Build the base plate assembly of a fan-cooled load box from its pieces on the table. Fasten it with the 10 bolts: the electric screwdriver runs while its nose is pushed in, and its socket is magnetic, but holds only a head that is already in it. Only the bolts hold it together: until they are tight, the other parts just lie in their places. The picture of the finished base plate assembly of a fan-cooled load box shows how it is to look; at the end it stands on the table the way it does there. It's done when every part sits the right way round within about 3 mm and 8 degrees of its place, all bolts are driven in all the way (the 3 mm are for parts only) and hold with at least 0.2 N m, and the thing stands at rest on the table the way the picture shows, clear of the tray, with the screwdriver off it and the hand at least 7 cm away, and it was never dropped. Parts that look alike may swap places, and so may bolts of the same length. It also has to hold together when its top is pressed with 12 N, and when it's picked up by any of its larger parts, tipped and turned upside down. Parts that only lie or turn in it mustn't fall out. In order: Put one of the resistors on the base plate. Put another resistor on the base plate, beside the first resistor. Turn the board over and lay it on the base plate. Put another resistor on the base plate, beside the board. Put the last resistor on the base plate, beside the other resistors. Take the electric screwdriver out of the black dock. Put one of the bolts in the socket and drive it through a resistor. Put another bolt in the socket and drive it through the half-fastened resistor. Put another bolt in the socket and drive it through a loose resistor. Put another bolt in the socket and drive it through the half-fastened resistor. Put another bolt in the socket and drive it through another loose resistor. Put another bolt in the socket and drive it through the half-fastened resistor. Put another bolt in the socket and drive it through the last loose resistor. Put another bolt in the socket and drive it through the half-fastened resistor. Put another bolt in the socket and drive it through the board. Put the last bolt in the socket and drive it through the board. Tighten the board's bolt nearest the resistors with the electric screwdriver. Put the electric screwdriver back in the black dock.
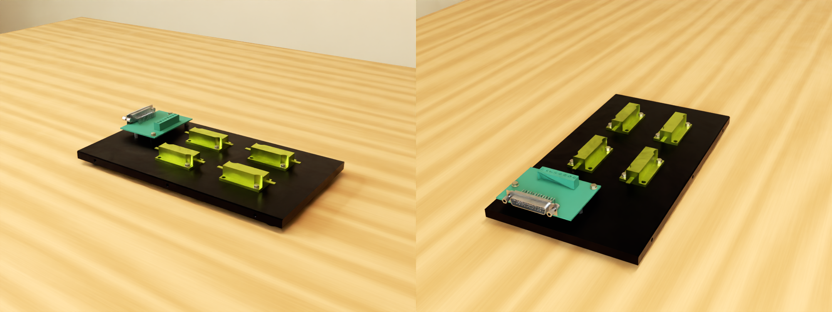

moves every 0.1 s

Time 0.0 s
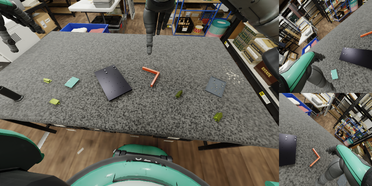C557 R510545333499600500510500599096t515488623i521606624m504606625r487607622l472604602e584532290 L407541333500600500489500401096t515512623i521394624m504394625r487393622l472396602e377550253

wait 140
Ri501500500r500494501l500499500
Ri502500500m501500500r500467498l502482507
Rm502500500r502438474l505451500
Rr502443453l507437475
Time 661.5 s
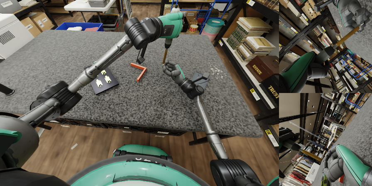C557 R529588348404475515516497599000t518540606i519553607m507545563r490543556l478542551e572601233 L532544363518505598402489518000t534436603i520461566m505462566r490466562l478468559e432572289

R498496500500501500500
R499496500
hold
hold
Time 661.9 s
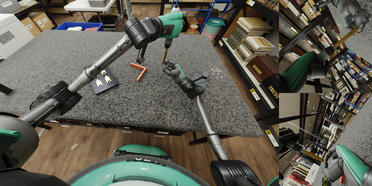C557 R528586348405475516517497599000t518540606i519553608m507545563r490543556l478542551e573601232 L532544363518506598402489518000t534436603i520461566m505462566r490466562l478468559e432572289

Lr500493492
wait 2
Lm500493492
hold
R501499501
hold
R501499501500501500500 Lm500493493
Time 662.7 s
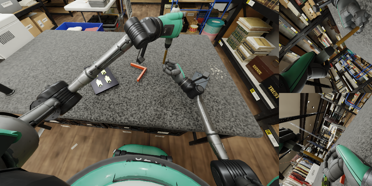C557 R529586348405474516517497599000t518540606i519553608m507545563r490543556l478542551e573601233 L532544363518506598402489518000t534436603i520461566m506462566r491466562l478468559e432572289

R499499500500502500500
R499498499500502500500
R499498497500502500500
R501498497500503500500
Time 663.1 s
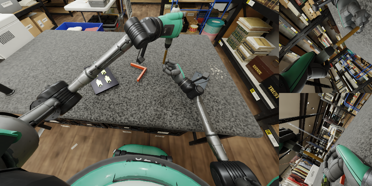C557 R529586348405475518519497598000t518540606i519553608m507545563r490543556l478542551e572601232 L532544363518506598402489519000t534436603i520461566m506462566r491466562l478468559e432572289

R502499498500503500500
R501499500500502500500
R500499501500502500500 Lr499493493
R500500501500503500500
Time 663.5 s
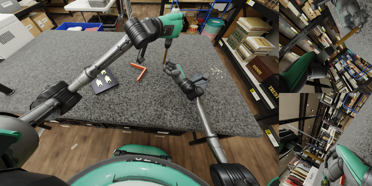C557 R529586348406474521523498597000t518540606i519553608m507545563r490543556l478542551e571602230 L532545363518506598402489518000t534436603i520461566m506462566r491466562l478468559e432572289

R500500500500503500500
R499500500500502500500
R498500499500502500500
R498500499500503500500e501501496
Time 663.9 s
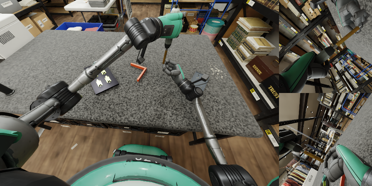C557 R529586348407474525526497596000t518540606i519553608m507545563r490543556l478542551e570602229 L532545363518505598402489518000t534436603i520461566m506462566r491466562l478468559e432572289

R499500498500503500500
R500499498500502500500e505499496
R501499499500502500500
Re505499499 Ll500491488
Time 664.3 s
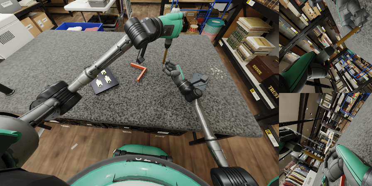C557 R529586348407474528530497595000t518540606i519553608m507545563r490543556l478542551e571602228 L532544363518506598402488519000t534436603i520461566m506462566r491466562l478468559e432572289

R500499500500501500500
R500500501
R500501501
hold
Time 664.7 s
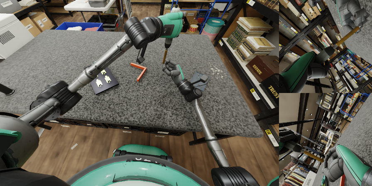C557 R529586348408474529530497595000t518540606i519553608m507545563r490543556l478542551e572602228 L532544363518505598402489518000t534436603i520461566m506462566r491466562l478468559e432572289

Lm499492494
Rt500504498
Ll499491488
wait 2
Lm500493493
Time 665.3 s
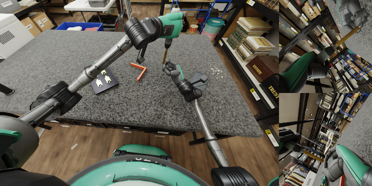C557 R529586348408474529530497595000t518540606i519553608m507545563r490543556l478542551e572602228 L532544363518505598402489518000t534436603i520461566m505462566r491466562l478468559e432572289

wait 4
Lm500493493
Li500491493l500491488
Lr499493492
hold
Li501492492
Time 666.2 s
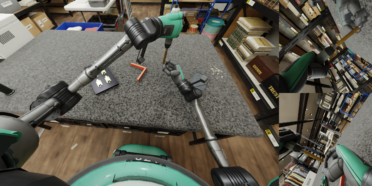C557 R529586348408474529530498595000t518540606i519553608m507545563r490543556l478542551e572602228 L532544363518505598402489518000t534436603i520460566m505462566r490466562l478468559e432572289

hold
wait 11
Lm501493492
hold
Li502492491
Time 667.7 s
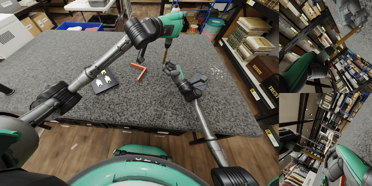C557 R529586348408474529530497595000t518540606i519553608m507545563r490543556l478542551e572602228 L532544363518505598402489518000t534436603i520461566m506462566r490466562l478468559e432572289

hold
Lm500493493
hold
Lm499493493
hold
Li500492492
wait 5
Rt500502499i500498499
Rt500501500i500499500
Rt500499500i500501500
Rt500498500i500502500
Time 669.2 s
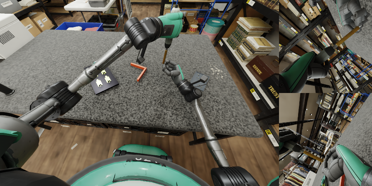C557 R529586348408474529530498595000t518540606i519553608m507545563r490543556l478542551e572602228 L532544363518505598402489518000t534436603i520461566m505462566r490466562l478468559e432572289

R500500500t500497500i500503500
Ri500503500m500500501r500499501l500500501 Li501492492
Rm500499505r500498503l501498503
Rt499499500i499502500m500498507r500499503l501497504
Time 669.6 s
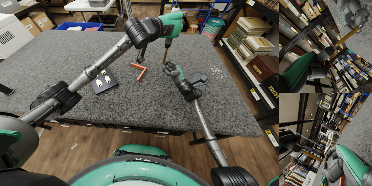C557 R529586349408474529530498595000t518537606i519556608m507544564r490542557l478541552e572602228 L532544363518505598402489518000t534436603i520461566m505462566r490466562l478468559e432572289

R499500499t499497500i499503500m500498508r500498506l500499504
Ri499503500m499500506r500499505l500500503
R501501499m499500502r500500504l500500503 L499499499
R506501498m500501502r500500502 L498497499
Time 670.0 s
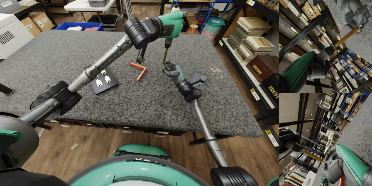C557 R529587348408474529530497595001t517535606i518559608m506543572r490541563l478540557e571602228 L532544363518505598402489518000t534436603i520461566m505462566r490466562l478468559e432572289

R513502496500500499500m500501502r500500502l500500502 L493495499m500492494
R521503494500500497500 L484493499
R528505493498499494500r500500502 L472493500499498500500
R534507492496498488500l501499501 L462493501499497500500l500490489
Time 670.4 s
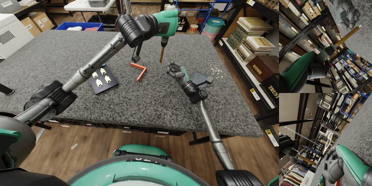C557 R536588346407478529530497595002t517534606i518560608m506544574r490541565l478540559e576601226 L526542363517506598402489518000t534436603i520461566m505462566r490466562l478468559e426571289

R538509494495497482500t500498500i500502500 L455496502500495500500e469501487
R540510497494496477500 L452502501500493500500m500493493
R540510500492495474500t500495500i499505500e558464507 L451508501499490500500
R538510503492495472500t500493502i499506500 L449511503499489500500
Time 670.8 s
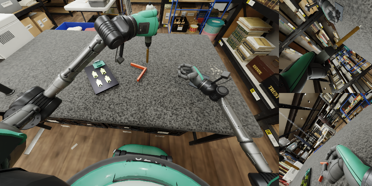C557 R552594345403509524524498597006t517532606i518562608m506544574r490540566l479539559e597591226 L507543363508506599401489509000t534436603i520461566m506462566r490466562l478467560e414572282

R535509503492495473500t500495500i499504500 L449513503500488500500l499491488
R532510503493496474500t499492501i499507500 L449514501500488501500
R531510502493496475500t500497499i500504500 L451515499499488500500
R531512503493496474500t499492500i499508500 L451518499499488500500
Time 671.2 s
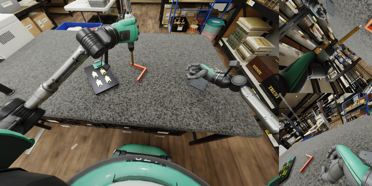C557 R565600346412545516518500598018t517524607i517570608m506544574r490540566l479539559e611577230 L486549364493506600401489494000t534436603i520461566m506462566r490466562l478468559e403574272

R533512504492496473500t500497499i500503500 L452521500499488500500
R535512505491496472500t498493500i499507499 L453523500500489500500e483507468
R536513505491495470500t498490507i498510507 L454524499500489500500
R537516505491495469500t499489509i499508508 L455526499500489500500m500493492
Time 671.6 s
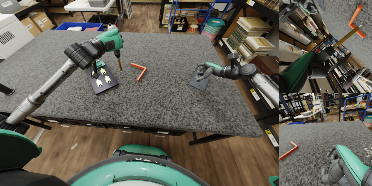C557 R580606347435576504513506599029t516517608i516577609m506544574r490540566l479539559e616568237 L467558364479506598403489479000t534436603i520461566m506462566r490466562l478467559e395576259

R537517505491495468500i499507507 L455525500499490500500
R537517504491495467500t500497503 L455527501499491500500
R534514503491495469500t499499501 L458526500499494500500
R528512503492495473500t499500500 L463527500500496500500
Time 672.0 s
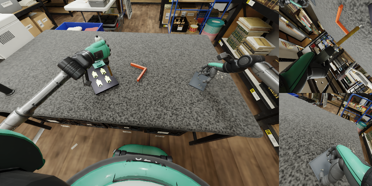C557 R597614349473596490510513599040t515509615i515584616m506544574r490540566l479539559e616564245 L449569364468506595406489469000t534436603i520461566m506462566r490466562l478467559e390575247

R522509502494496478500 L471524500
R515507500496497484500 L480520500
R509504499498498490500t501500500 L488513500499499500500l500491488
R504502499 L494509500
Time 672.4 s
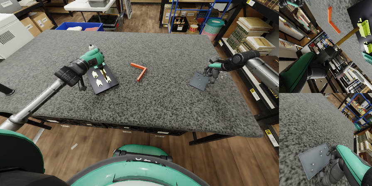C557 R605617349497598483510518598040t515509615i515584616m506544574r490541566l479539559e615563249 L440577364466506594406489467000t534436603i520461566m506462566r490466562l478467559e388576240

L498505500
R500500500500500500500
hold
Lm499493493
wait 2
Ll499491487
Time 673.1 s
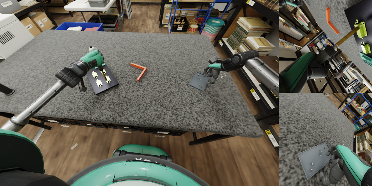C557 R605617349498598482510518598040t515509615i515584616m506544574r490541566l479539559e614563249 L439578364466506594406489467000t534436603i520461566m505462566r490466562l478467559e389576240

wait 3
Lm500493493
hold
hold
L500500500
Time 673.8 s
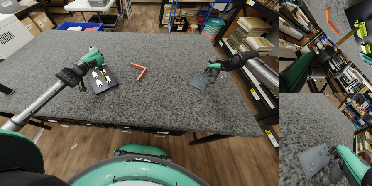C557 R605617349498598482510518598040t515509615i515584616m506544574r490541566l479539559e614563249 L439578364466506594406489467000t534436603i520461566m505462566r490466562l478468559e389576240

L500501500l500491488
L501501500r500492493
L501501499
L501501499
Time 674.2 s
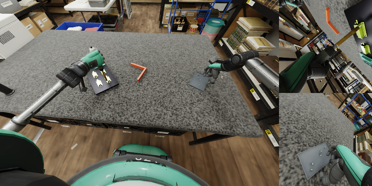C557 R605617349498598482510518598040t515509615i515584616m506544574r490541566l479539559e615563249 L439579364466506594406489467000t534436603i520461566m505462566r491466562l478468559e389577240

L500502499
L500502500m500492493
L500502500
L501502500
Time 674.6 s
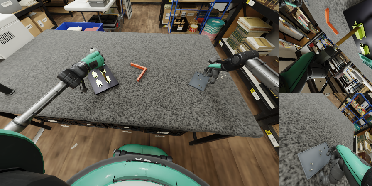C557 R605617349498598482510518598040t515509615i515584616m506544574r490540566l479539559e614563249 L439580364466506594406489467000t534436603i520461566m505462566r491466562l478468559e390577240

L501502500
L500502499r499493493
hold
hold
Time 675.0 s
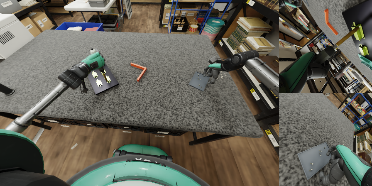C557 R605617349498598482510518598040t515509615i515584616m506544574r490541566l479539559e615563249 L439581364466506594406489467000t534436603i520461566m505462566r491466562l478468559e390578239

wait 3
Lr499493492
hold
L501500499
L501501499
L500502499
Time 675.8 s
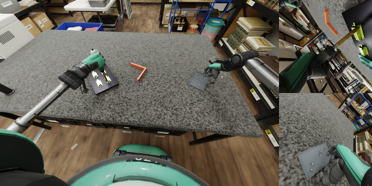C557 R605617349498598482510518598040t515509615i515584616m506544574r490541566l479539559e615563249 L439582364466506594406489467000t534436603i520461566m505462566r491466562l478468559e390578239

L500502501
L499503502
L499504502
L499505502r499493493
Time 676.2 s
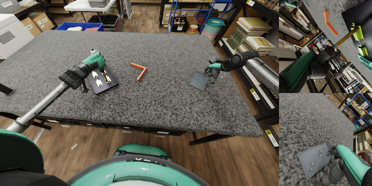C556 R606613352498598483510518598040t515509615i515584616m506544574r490541566l479539559e615558253 L440578368466507594406489467000t534436603i520461566m505462566r491466562l478468559e391574244

L499505502
L499505501
hold
hold
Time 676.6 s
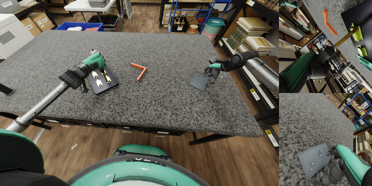C556 R606613352498598483510518598040t515509615i515584616m506544574r490540566l479539559e615558253 L440578369466507594406489467000t534436603i520461566m505462566r490466562l478468559e390573244

hold
hold
hold
hold
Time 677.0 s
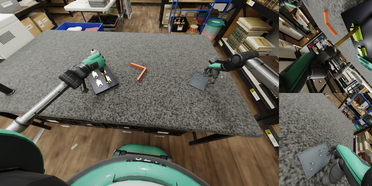C557 R605617349498598483510518598040t515509615i515584616m506544574r490541566l479539559e614563250 L439583365466507594406489467000t534436603i520461566m505462566r490466562l478468559e390578240

hold
L500504501
hold
L500504500
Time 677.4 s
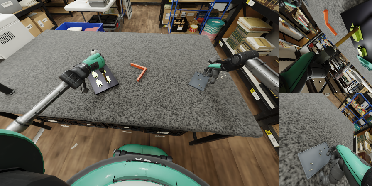C556 R606613352498598483510518598040t515509615i515584616m506544574r490541566l479539559e615558253 L440579369466508594406489467000t534436603i520461566m505462566r490466562l478468559e390573244

hold
hold
hold
hold
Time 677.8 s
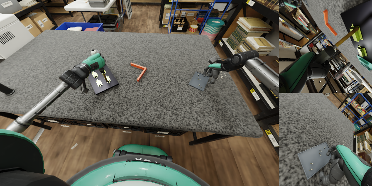C557 R605617349498598483510518598040t515509615i515584616m506544574r490541566l479539559e614563250 L439583365466507594406489467000t534436603i520461566m505462566r490466562l478468559e390578240

L499504500
L499505500
Lm501492493
L500504501
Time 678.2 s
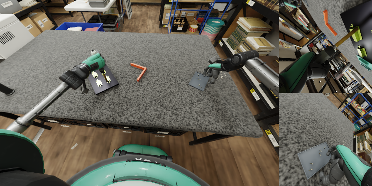C556 R606613352498598483510518598040t515509615i515584616m506544574r490541566l479539559e615558253 L440579369466507594406489467000t534436603i520461566m506462566r490466562l478468559e391574244

L500504501
L500505501
hold
Lm500492493
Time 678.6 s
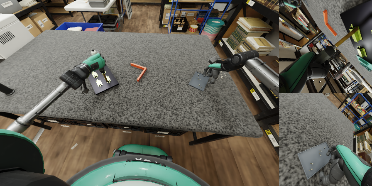C556 R606613352498598483510517598040t515509615i515584616m506544574r490541566l479539559e615558253 L440579369467508594406489467000t534436603i520461566m506462566r490466562l478468559e391574244

hold
L499505500m499492493
hold
hold
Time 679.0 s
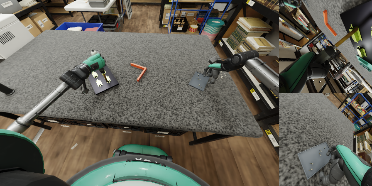C556 R606613352498598483510517598040t515509615i515584616m506544574r490541566l479539559e615558253 L440580369467508594406489467000t534436603i520461566m505462566r490466562l478468559e391574244

hold
L500505500
hold
hold
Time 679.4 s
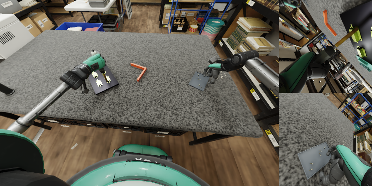C556 R606613352498598483510518598040t515509615i515584616m506544574r490540566l479539559e615558253 L440580369466508594406489467000t534436603i520461566m505462566r490466562l478468559e391574244

hold
hold
L500505501l500491489
hold
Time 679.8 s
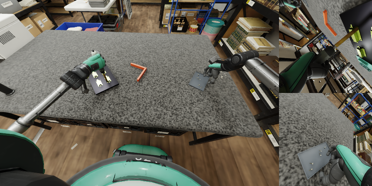C556 R606613352498598483510517598040t515509615i515584616m506544574r490540566l479539559e615558253 L440580369466508594406489467000t534436603i520461566m505462566r490466562l478468559e391574244

Li501491493
L499505500
hold
hold
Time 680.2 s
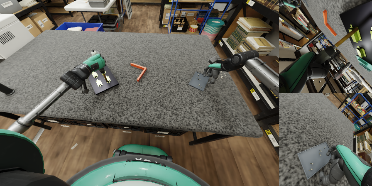C556 R606613352498598483510517598040t515509615i515584616m506544574r490540566l479539559e615558253 L440580369466508594406489467000t534436603i520460566m505462566r490466562l478467559e391574244

Ll500491488
Li501492492
Lr500493493
hold
